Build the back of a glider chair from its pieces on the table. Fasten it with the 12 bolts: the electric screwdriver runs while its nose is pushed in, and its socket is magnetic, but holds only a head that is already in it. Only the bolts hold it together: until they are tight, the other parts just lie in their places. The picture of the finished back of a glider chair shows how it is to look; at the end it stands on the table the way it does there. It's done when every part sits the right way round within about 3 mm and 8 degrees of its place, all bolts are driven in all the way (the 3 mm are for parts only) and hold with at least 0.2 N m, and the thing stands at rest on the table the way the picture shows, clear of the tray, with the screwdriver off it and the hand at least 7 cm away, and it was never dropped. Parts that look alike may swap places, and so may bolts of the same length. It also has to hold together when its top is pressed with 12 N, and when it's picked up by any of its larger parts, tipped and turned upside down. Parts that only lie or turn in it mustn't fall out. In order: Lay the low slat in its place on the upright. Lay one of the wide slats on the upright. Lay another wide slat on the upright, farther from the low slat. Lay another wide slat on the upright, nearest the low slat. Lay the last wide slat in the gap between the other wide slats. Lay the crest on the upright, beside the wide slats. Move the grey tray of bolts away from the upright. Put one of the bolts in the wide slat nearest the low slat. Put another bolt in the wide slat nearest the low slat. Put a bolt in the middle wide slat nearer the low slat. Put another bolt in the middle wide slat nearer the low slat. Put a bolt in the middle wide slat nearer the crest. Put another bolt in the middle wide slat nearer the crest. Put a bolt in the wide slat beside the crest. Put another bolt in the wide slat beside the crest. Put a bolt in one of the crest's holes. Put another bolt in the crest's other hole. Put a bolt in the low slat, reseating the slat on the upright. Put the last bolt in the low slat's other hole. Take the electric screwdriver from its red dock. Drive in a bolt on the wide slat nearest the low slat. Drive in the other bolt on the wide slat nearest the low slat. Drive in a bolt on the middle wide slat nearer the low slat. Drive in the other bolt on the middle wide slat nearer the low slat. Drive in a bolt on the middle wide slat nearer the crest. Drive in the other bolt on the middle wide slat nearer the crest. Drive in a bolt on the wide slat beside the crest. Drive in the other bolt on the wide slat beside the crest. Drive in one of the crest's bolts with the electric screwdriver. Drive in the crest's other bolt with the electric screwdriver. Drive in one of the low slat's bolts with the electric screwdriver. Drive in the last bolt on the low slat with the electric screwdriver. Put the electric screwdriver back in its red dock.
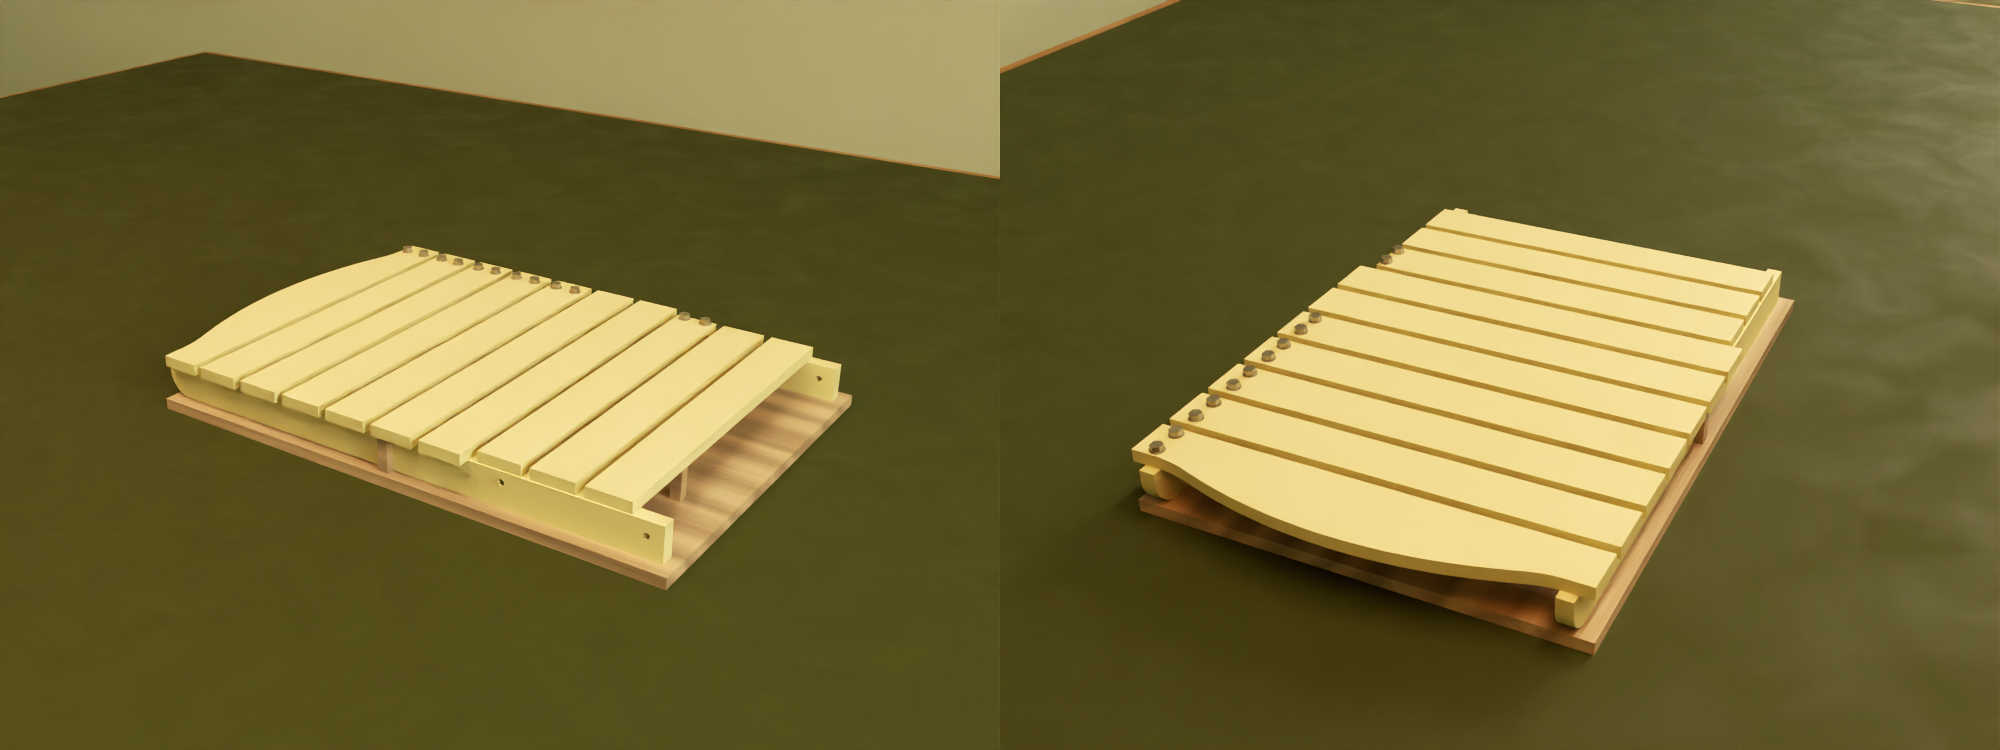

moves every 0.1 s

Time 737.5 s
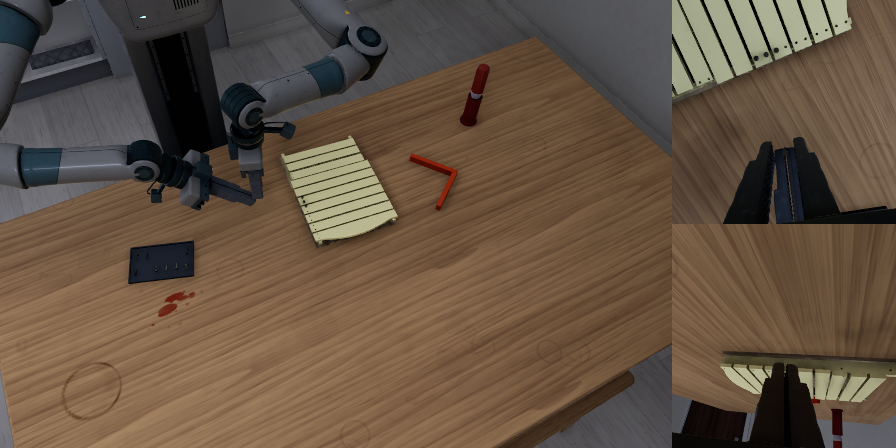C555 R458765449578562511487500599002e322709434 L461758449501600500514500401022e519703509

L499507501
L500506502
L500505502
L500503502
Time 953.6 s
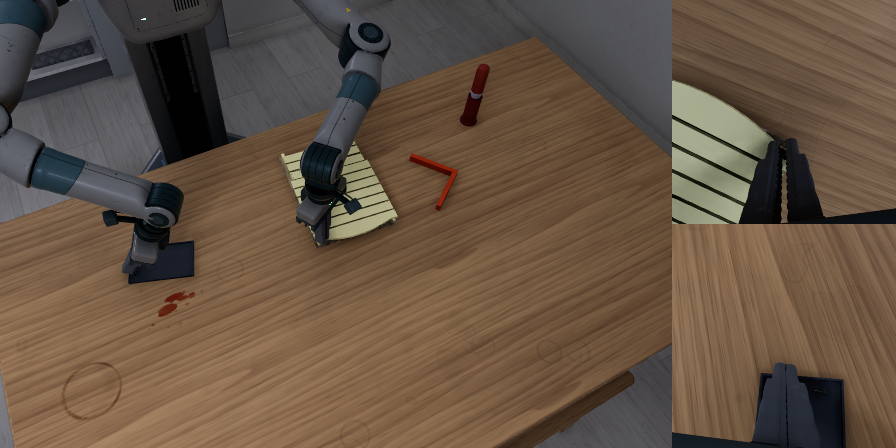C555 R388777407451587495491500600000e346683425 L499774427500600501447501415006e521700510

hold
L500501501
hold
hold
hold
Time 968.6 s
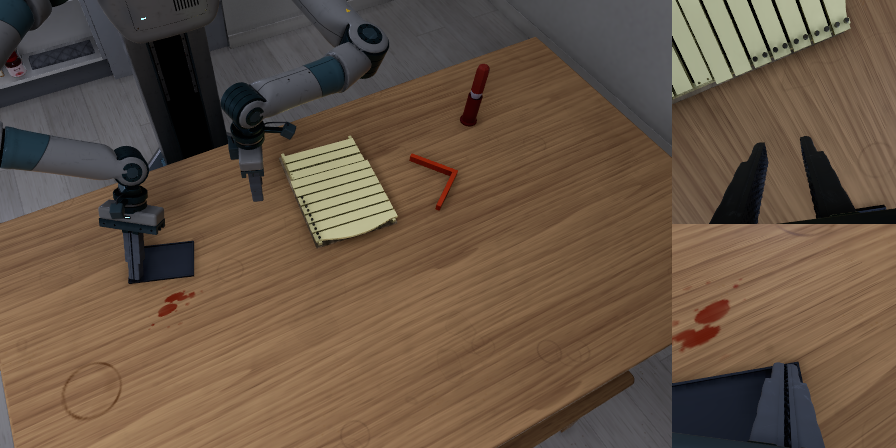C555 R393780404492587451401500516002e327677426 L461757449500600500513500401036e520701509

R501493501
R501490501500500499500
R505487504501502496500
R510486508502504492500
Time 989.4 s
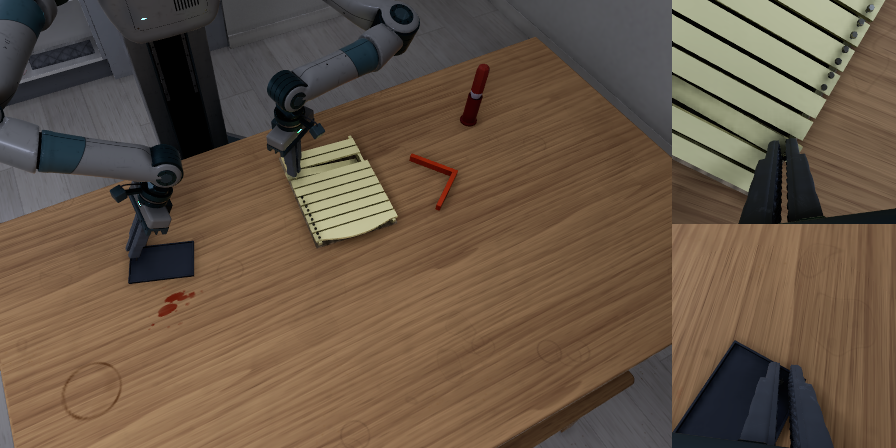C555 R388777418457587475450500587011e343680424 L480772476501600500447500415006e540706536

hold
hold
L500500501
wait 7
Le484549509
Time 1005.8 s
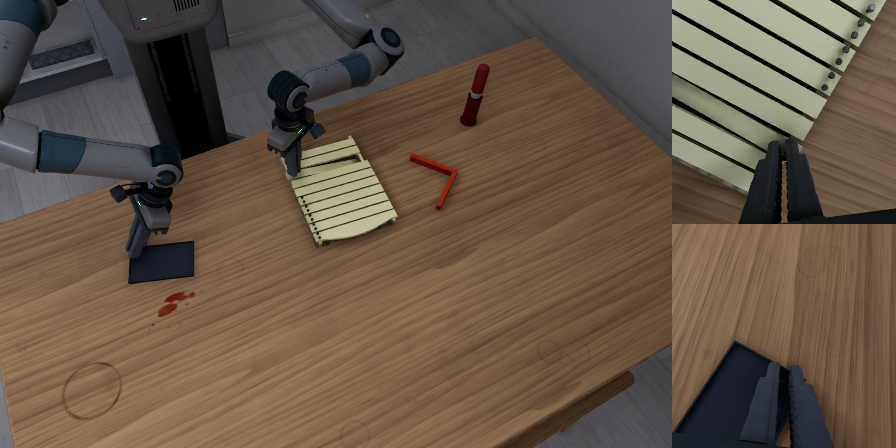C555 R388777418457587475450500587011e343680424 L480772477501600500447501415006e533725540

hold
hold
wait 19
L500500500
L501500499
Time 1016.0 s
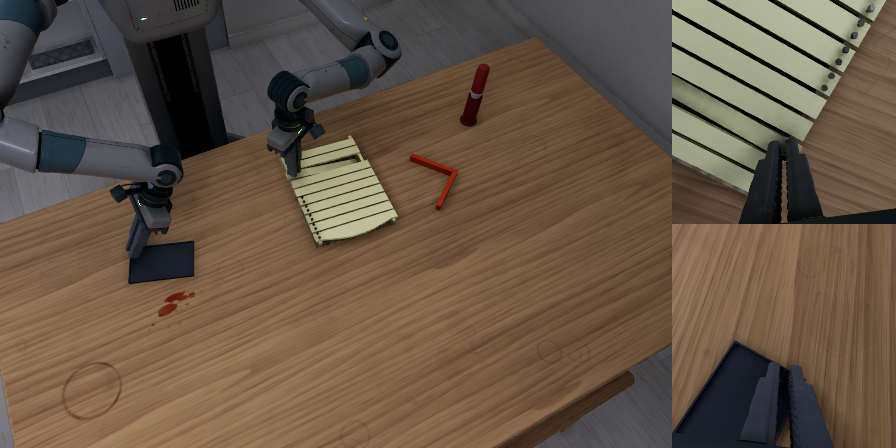C555 R388777418457587475450500587011e343680424 L480772476501600501447501415006e532727540

hold
L498500501
hold
L499500500
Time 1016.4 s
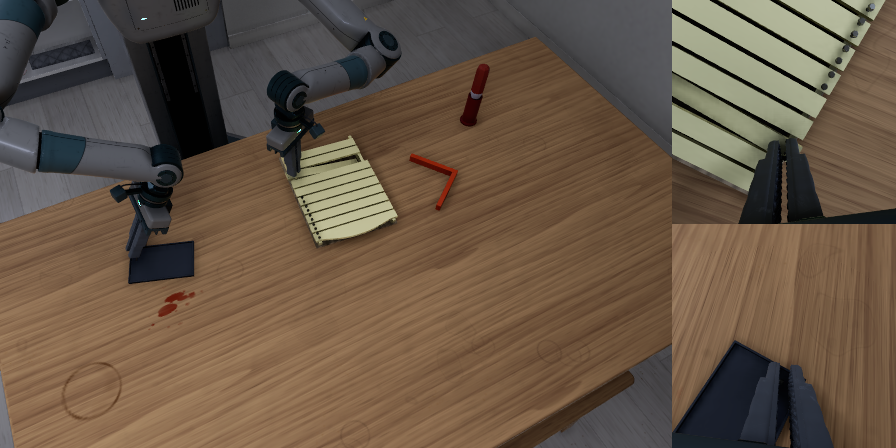C555 R388777418457587475450500587011e343680424 L480772477501600500447501415006e532727540

L500500500
hold
L501500500
hold
L500500501
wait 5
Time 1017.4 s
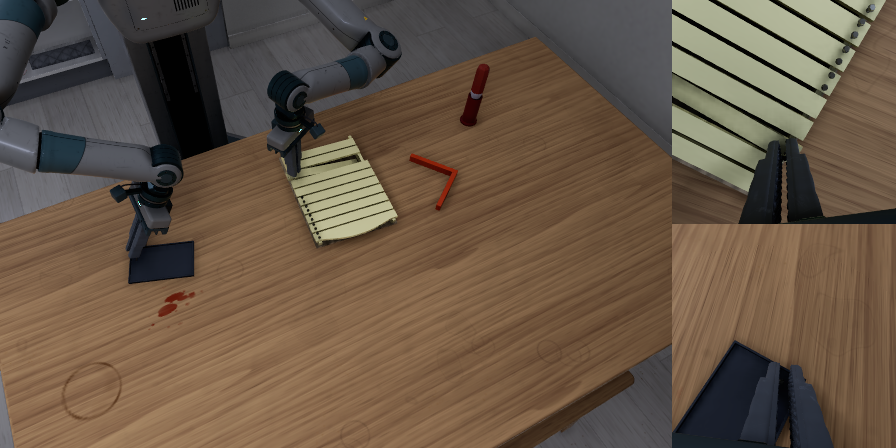C555 R388777418457587475450500587011e343680424 L480772477501600500447501415006e532727540

hold
hold
L499501501
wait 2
L499500502
L498500501
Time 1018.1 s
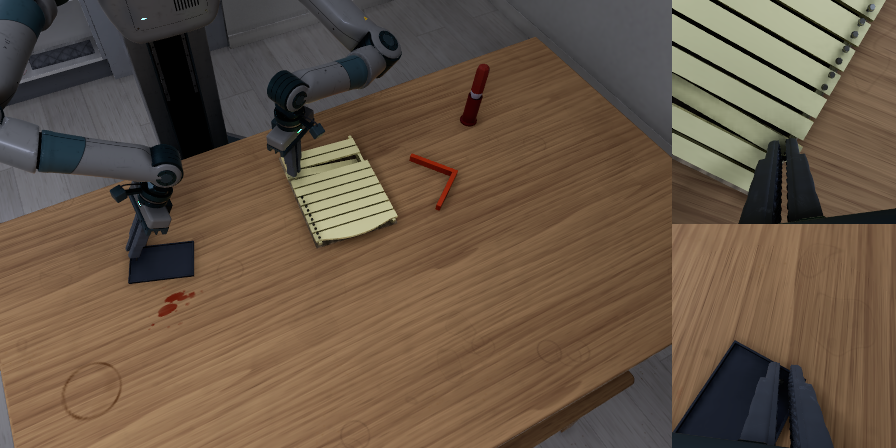C555 R388777418457587475450500587011e343680424 L480772477501600500447501415006e532727540

L499500501
hold
L500501501
hold
L500500502
L499500502
hold
L499500501
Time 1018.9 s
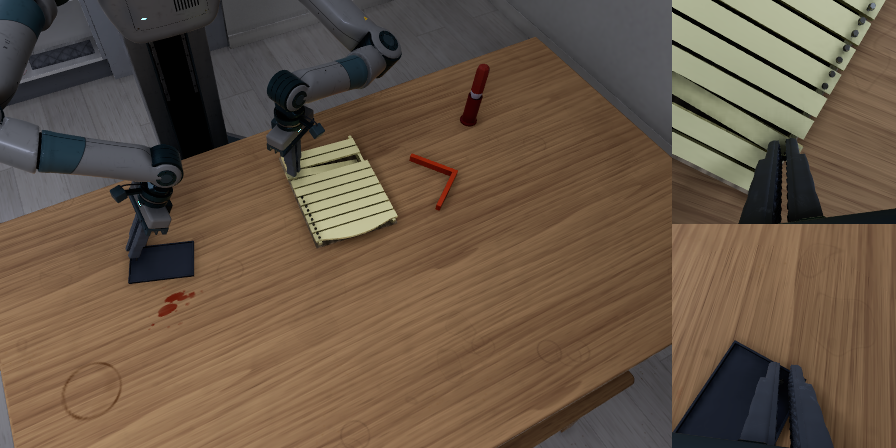C555 R388777418457587475450500587011e343680424 L480772477501600500447501415006e532727540

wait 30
L500500500
L501500499
L502500499
L502500498
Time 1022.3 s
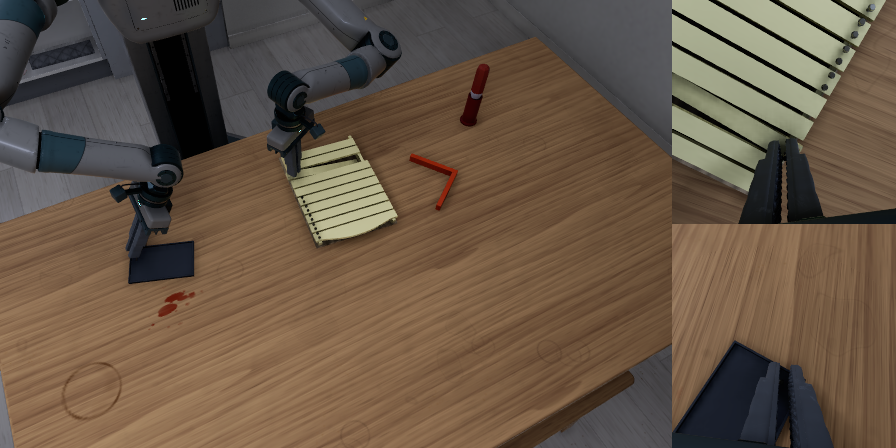C555 R388777418457587475450500587011e343680424 L480772477500600501447501415006e532727540

L502500499
L501500499
hold
hold
L501500500
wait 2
L500499501
L499500501
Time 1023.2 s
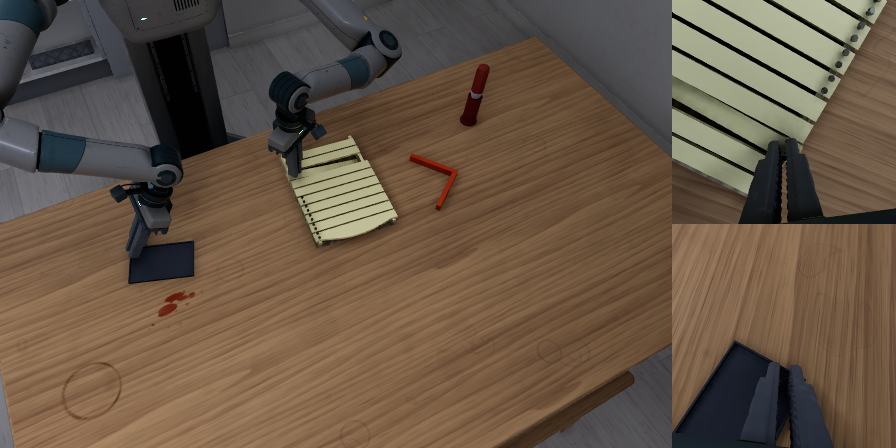C555 R388777418457587475450500587011e343680424 L481772476500600501447501415006e532727540

hold
L499500500
hold
L500500500
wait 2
L500500501
hold
L499499501
L499500501
L499500500
hold
L500500500
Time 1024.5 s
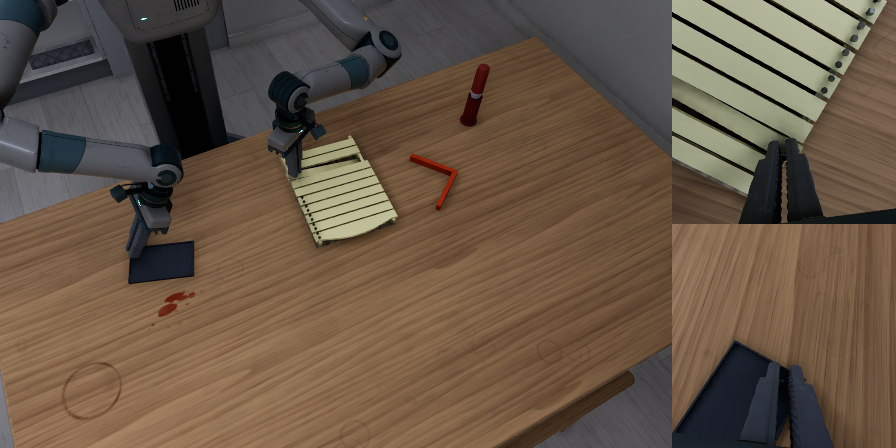C555 R388777418457587475450500587011e343680424 L481772476501600501447501415006e532727540

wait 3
L500501501
hold
L500500501
hold
L499500502
hold
L499501502
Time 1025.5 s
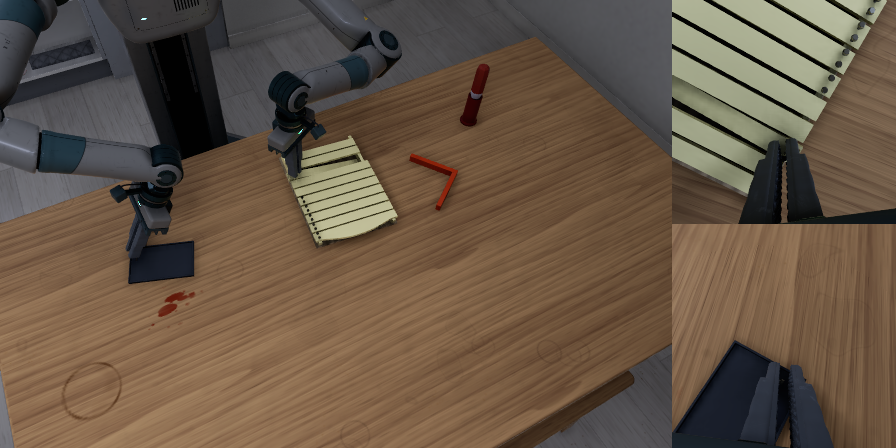C555 R388777418457587475450500587011e343680424 L481772476501600500447501415006e532727540

hold
hold
L499500502
L499500501
hold
L500501500
hold
L500500501
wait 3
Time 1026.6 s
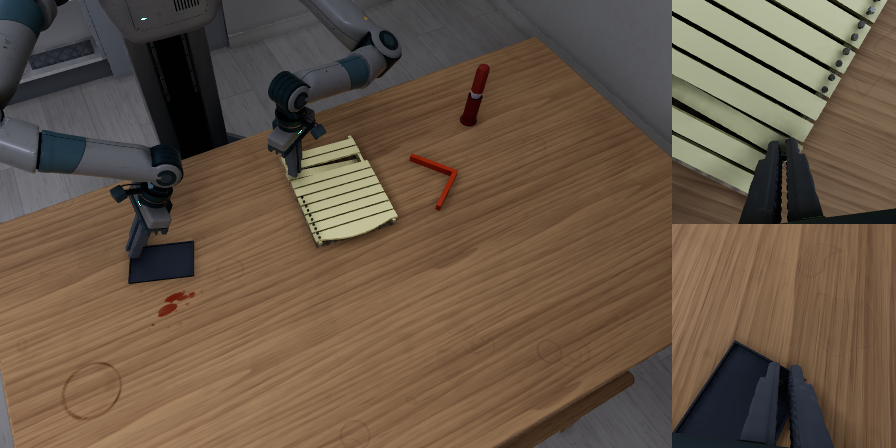C555 R388777418457587475450500587011e343680424 L481772476500600500447501415006e532727540

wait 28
L498500502
L497500502
L496500502
hold
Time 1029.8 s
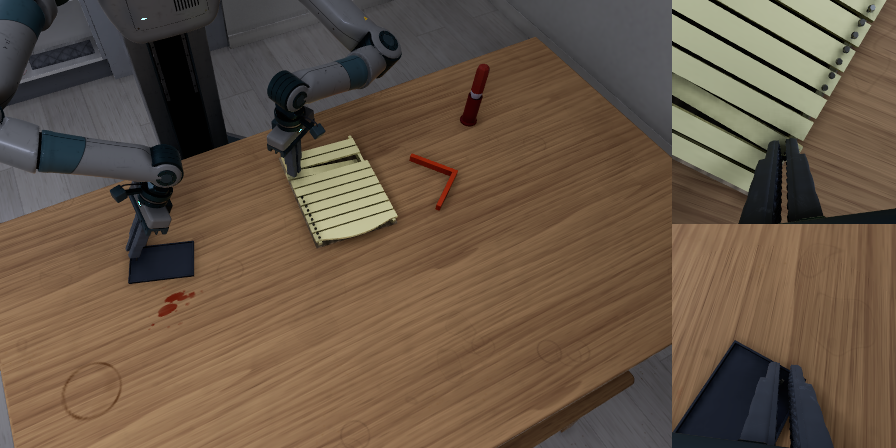C555 R388777418457587475450500587011e343680424 L480772477501600500448501415006e532727540

hold
hold
L500500500
hold
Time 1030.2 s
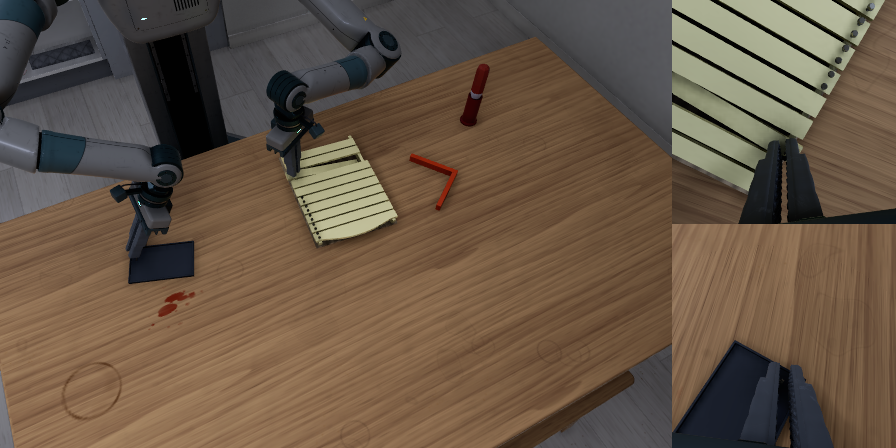C555 R388777418457587475450500587011e343680424 L480772477501600500447501415006e532727540

L500500501
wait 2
L499500502
hold
L498500501
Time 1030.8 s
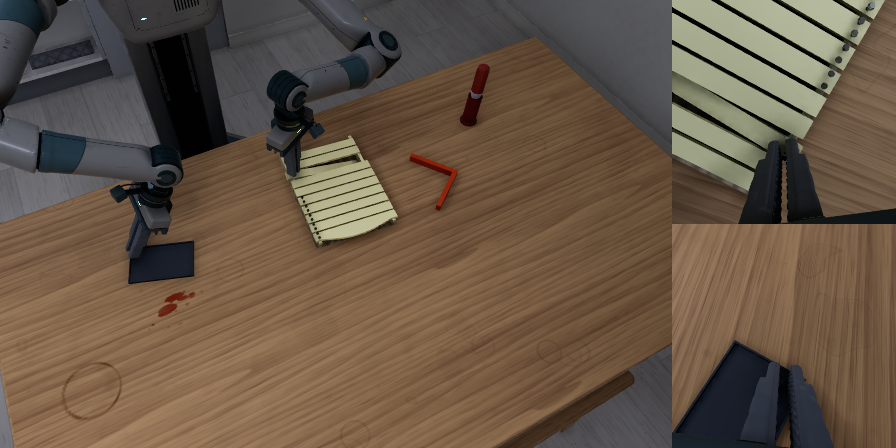C555 R388777418457587475450500587011e343680424 L480772477501600500447501415006e532727540

L499500500
L500500499
hold
L501500500
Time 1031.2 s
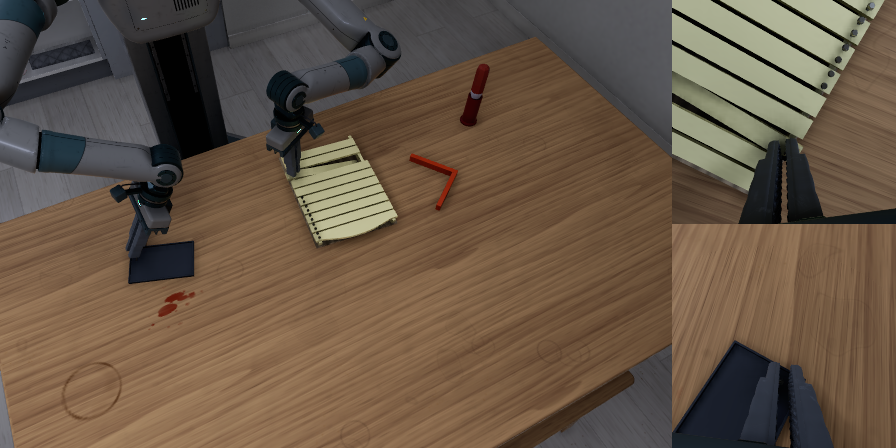C555 R388777418457587475450500587011e343680424 L480772477501600501447501415006e532727540

L500500501
hold
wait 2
L499501501
hold
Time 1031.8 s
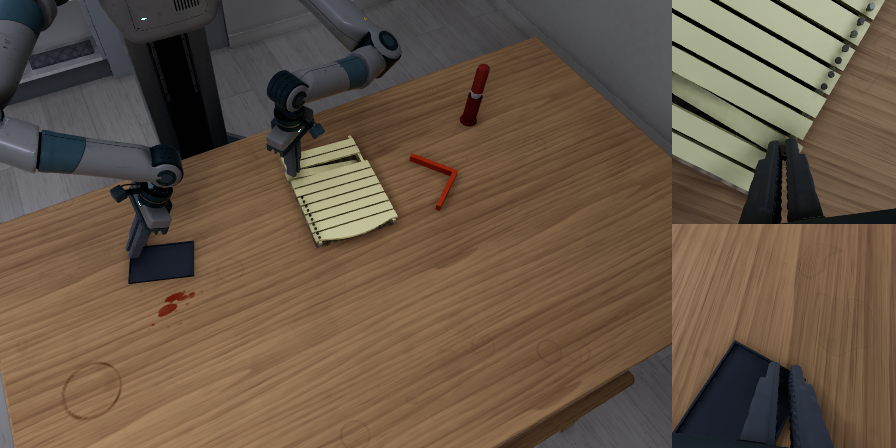C555 R388777418457587475450500587011e343680424 L480772477501600500447501415006e532727540

hold
hold
hold
L499500502
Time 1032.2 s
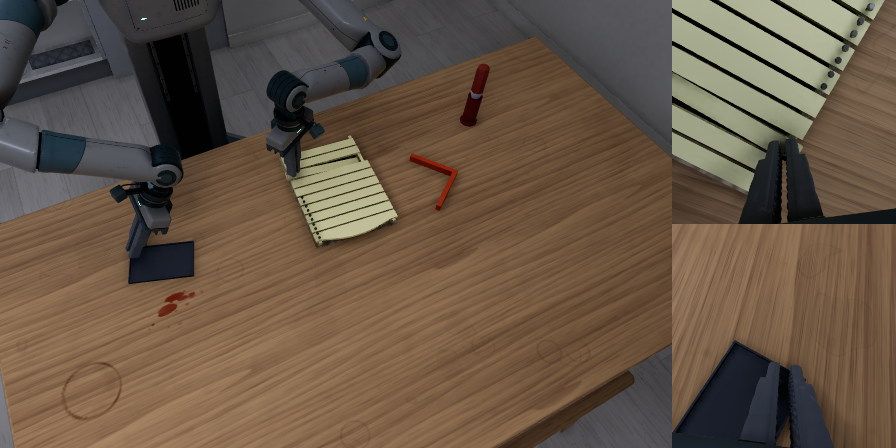C555 R388777418457587475450500587011e343680424 L480772477501600500447501415006e532727540

hold
hold
L499501501
hold
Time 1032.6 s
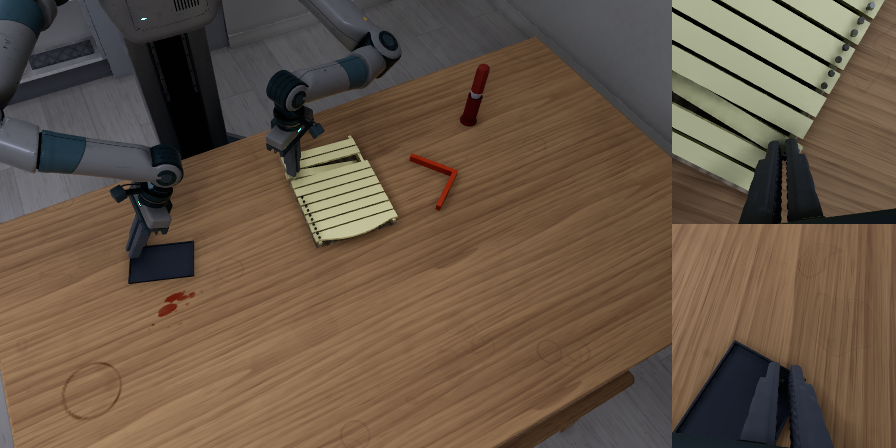C555 R388777418457587475450500587011e343680424 L480772477501600500447501415006e532727540

hold
hold
L500500502
hold
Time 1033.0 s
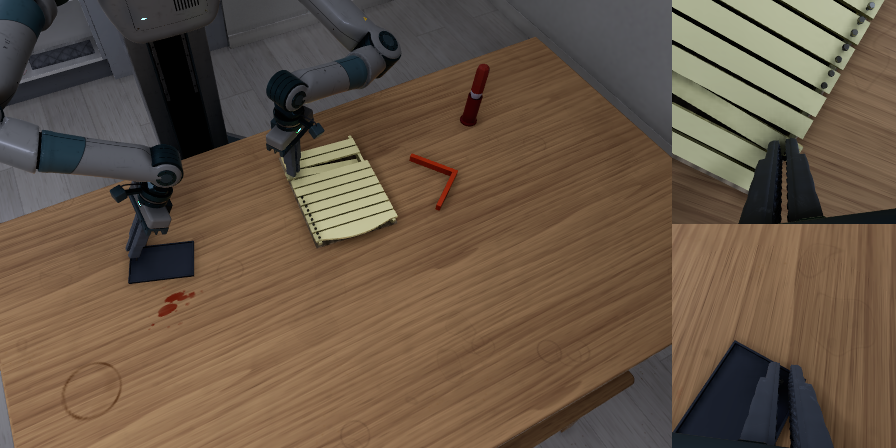C555 R388777418457587475450500587011e343680424 L480772477501600500447501415006e532727540

hold
L499501502
L499500501
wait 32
L500500499
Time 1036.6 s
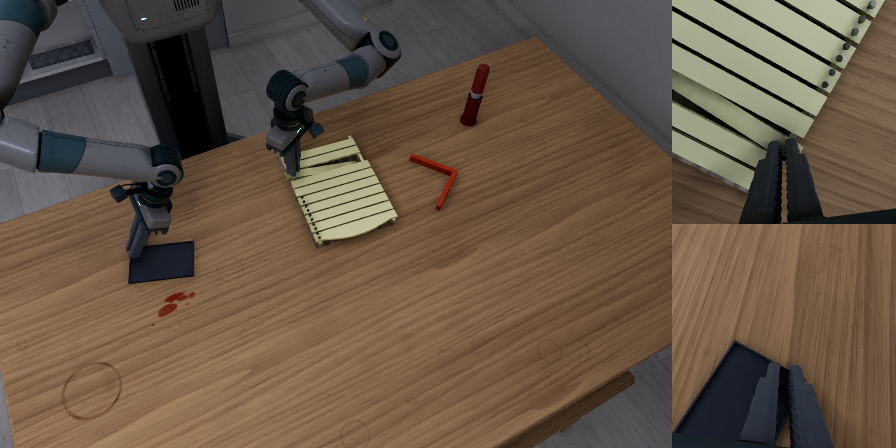C555 R388777418457587475450500587011e343680424 L480772477501600500447501415006e532727540

hold
hold
L500500499
hold
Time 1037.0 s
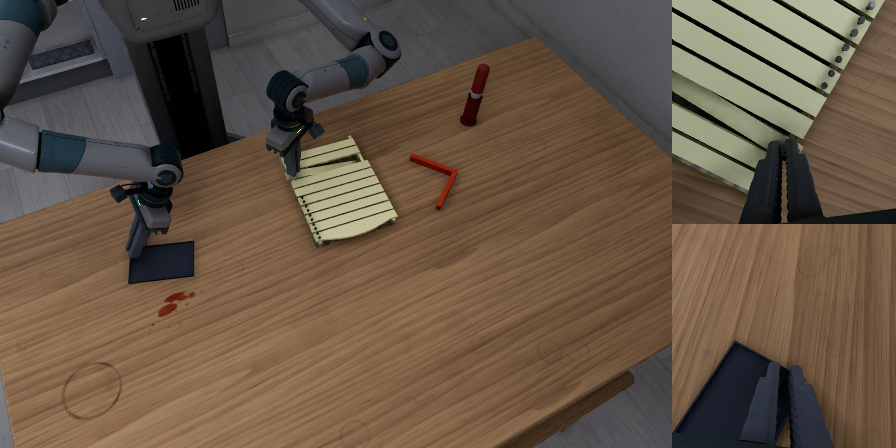C555 R388777418457587475450500587011e343680424 L480772477501600501447501415006e532727540

L500500500
L500500501
L499500501
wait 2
L499500500
hold
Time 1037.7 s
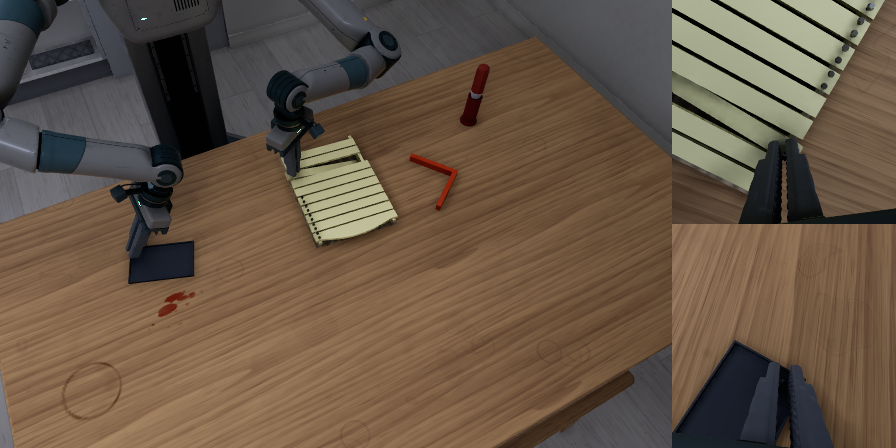C555 R388777418457587475450500587011e343680424 L480772477501600500447501415006e532727540

L500500500
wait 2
L500500501
L499500501
hold
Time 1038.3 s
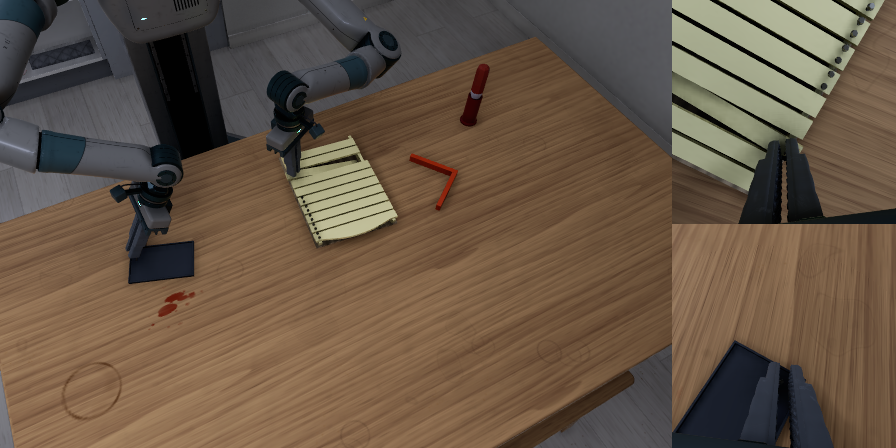C555 R388777418457587475450500587011e343680424 L480772477501600500447501415006e532727540

hold
L499500500
hold
hold
hold
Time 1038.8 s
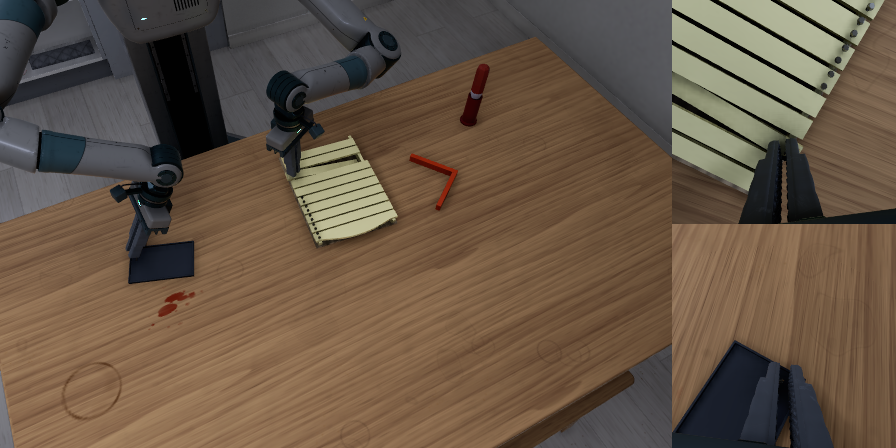C555 R388777418457587475450500587011e343680424 L480772477501600501447501415006e532727540

L500500501
hold
hold
L499501501
hold
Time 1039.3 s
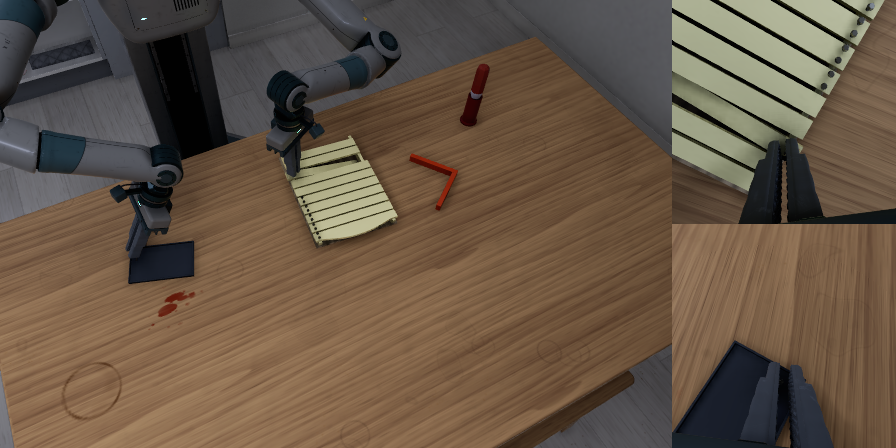C555 R388777418457587475451500587011e343680424 L480772477501600500447501415006e532727540

hold
L499500502
hold
hold
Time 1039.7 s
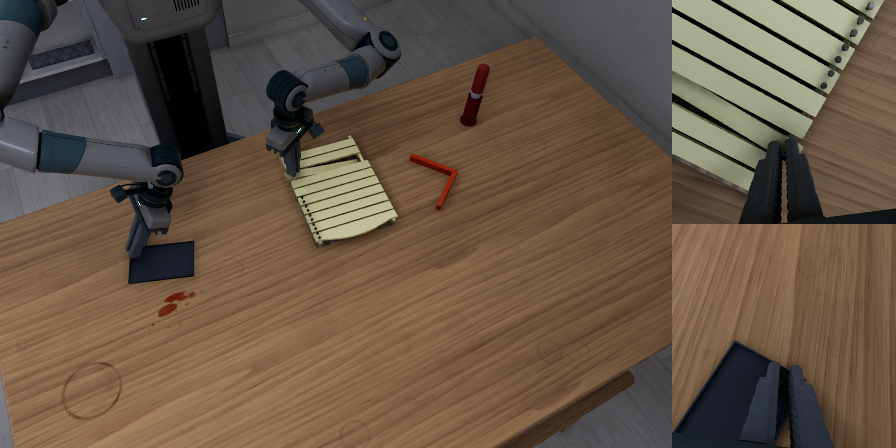C555 R388777418457587475450500587011e343680424 L480772477501600500447501415006e532727540

hold
L499501502
L499501501
hold
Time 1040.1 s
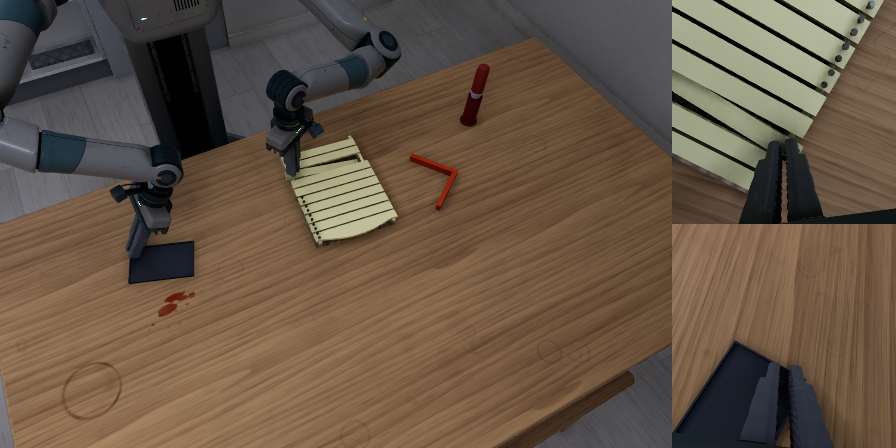C555 R388777418457587475450500587011e343680424 L479772477501600500447501415006e532727540

L499500500
L500500500
hold
hold
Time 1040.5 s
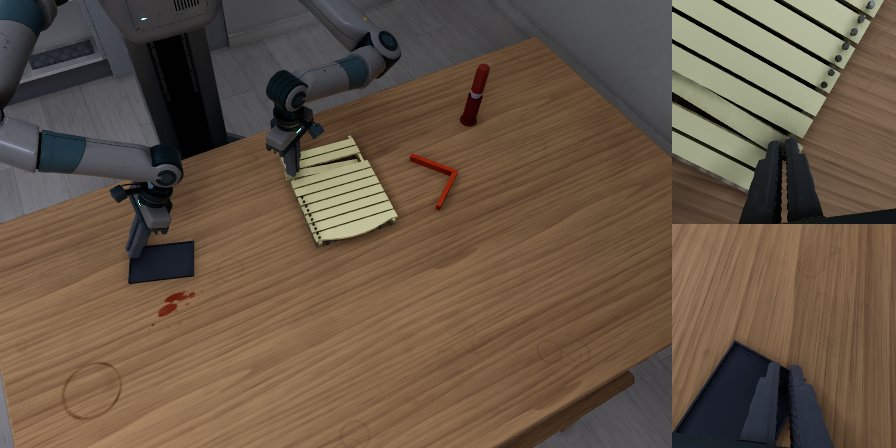C555 R388777418457587475450500587011e343680424 L479772477501600501447501415006e532727540

hold
L500500501
hold
hold
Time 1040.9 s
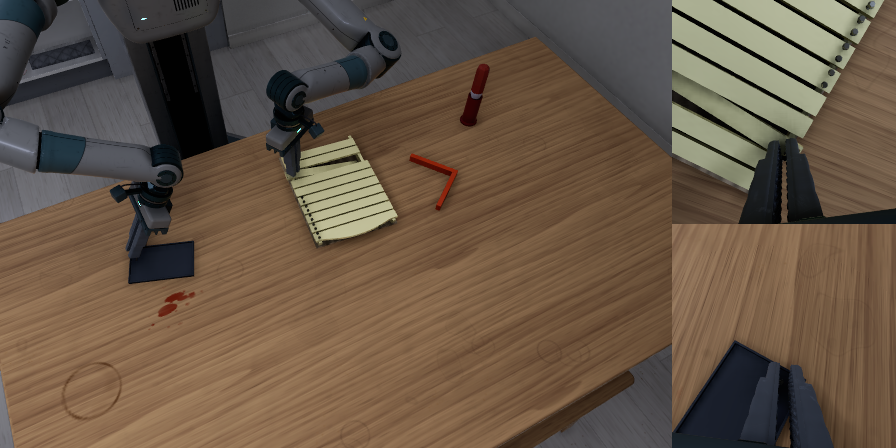C555 R388777418457587475450500587011e343680424 L480772477501600500447501415006e532727540

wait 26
L500500500
hold
L501500499
hold
hold
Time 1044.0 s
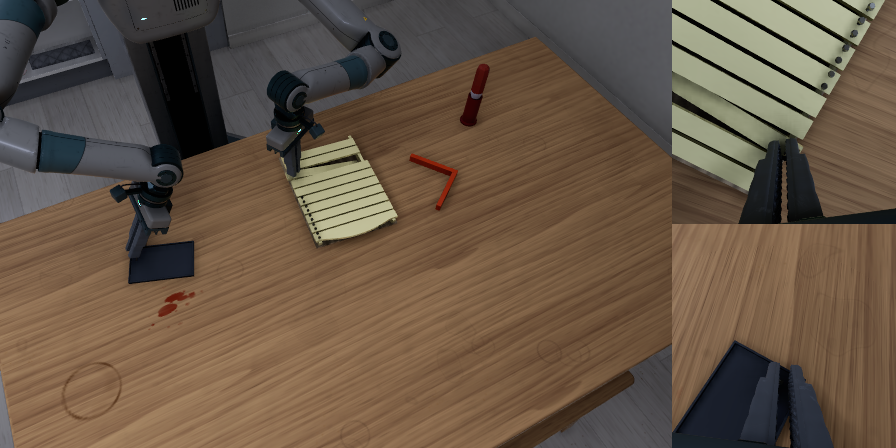C555 R388777418457587475450500587011e343680424 L480772477500600501447501415006e532727540

hold
L500500501
L499499501
L499500501
hold
L499500500
hold
L500500500
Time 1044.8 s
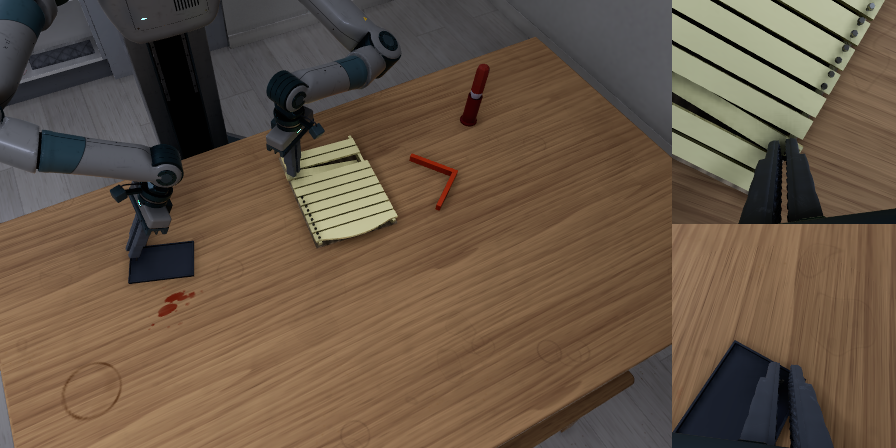C555 R388777418457587475450500587011e343680424 L480772477501600500447501415006e532727540

hold
hold
L500500501
hold
L499499501
L499500501
L499500500
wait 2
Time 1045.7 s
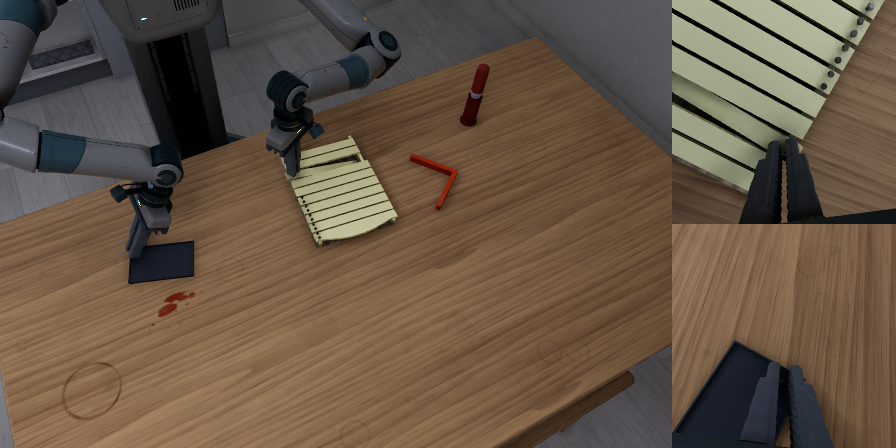C555 R388777418457587475450500587011e343680424 L480772477501600500447501415006e532727540

L500500501
hold
L500501501
hold
L500500501
hold
L499500502
L499501502
hold
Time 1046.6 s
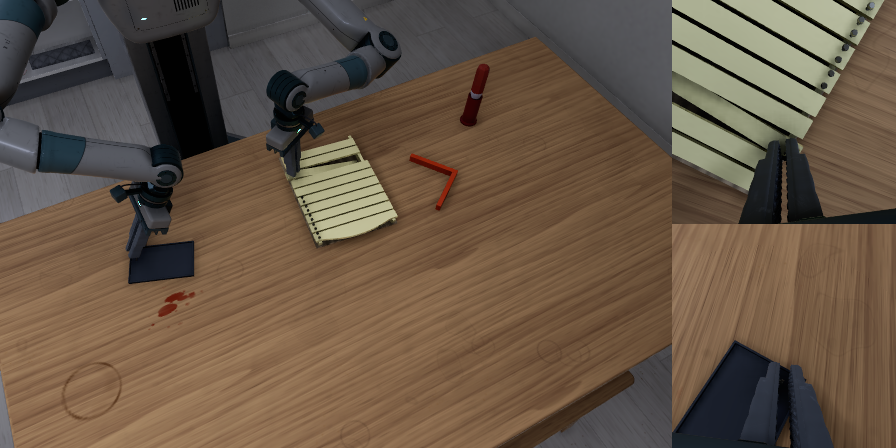C555 R388777418457587475450500587011e343680424 L480772477501600500447500415006e532727540

L500500502
hold
L499501502
L499501501
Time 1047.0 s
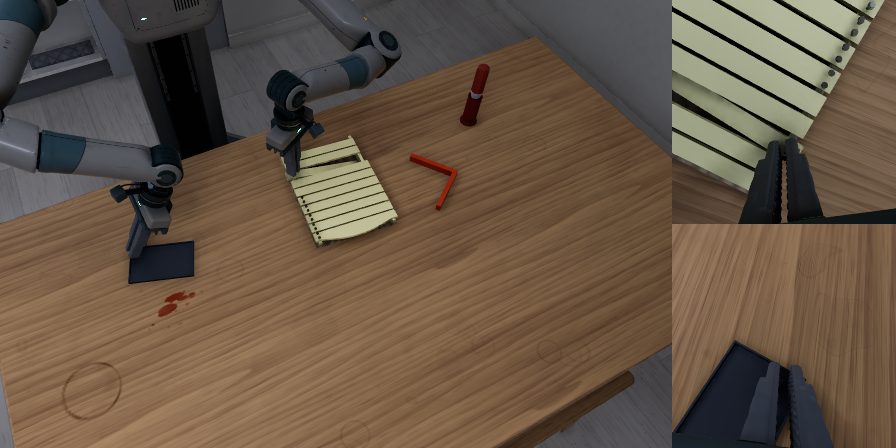C555 R388777418457587475450500587011e343680424 L480772477501600500447500415006e532727540

hold
L499500500
hold
hold
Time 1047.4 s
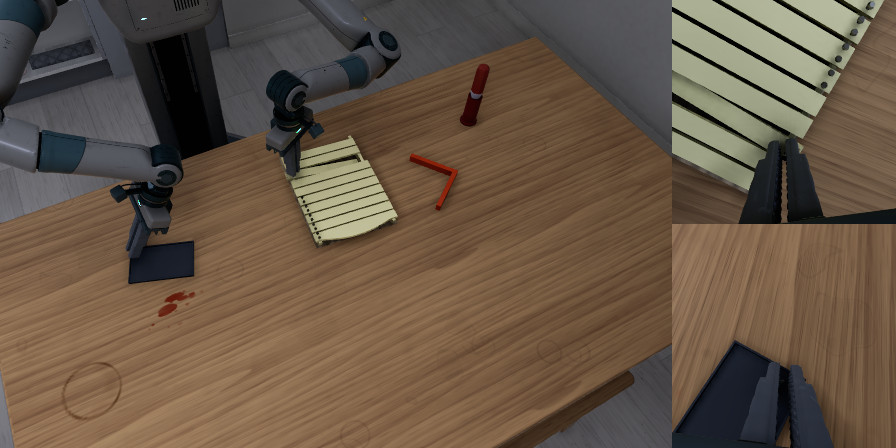C555 R388777418457587475450500587011e343680424 L480772477501600500447501415006e532727540

L500500501
hold
hold
hold
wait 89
